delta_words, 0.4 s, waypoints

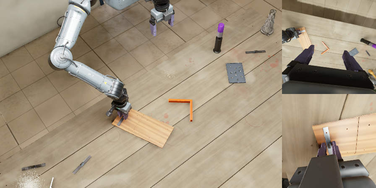R -202 1538 953, 0 100 1, 87 0 -49, 22. L 25 1125 1185, 0 100 0, 81 0 59, 94. Base. Camera 1563, -6 81 58, 100 7 0

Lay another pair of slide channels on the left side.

R left 5 up 42 near 6 L right 0
